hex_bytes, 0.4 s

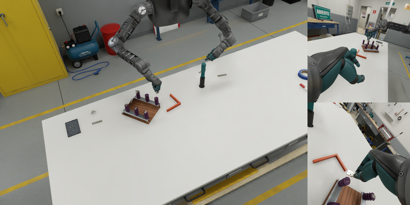R -72 1157 1244, -3 99 -13, 86 -4 -51, 0, tips 16 38 124, 17 51 125, 6 45 63, -10 43 56. L 336 1123 1562, -67 71 22, 37 6 93, 19, tips 16 -23 124, 15 -71 125, 6 -44 74, -10 -40 66. Base. Camera 1340, -6 71 70, 100 8 0

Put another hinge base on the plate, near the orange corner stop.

72B7BC9188318DC850FE7800800800800800800800800800800800800800800800800800800CF0800800800800800800800800800800800800800800800
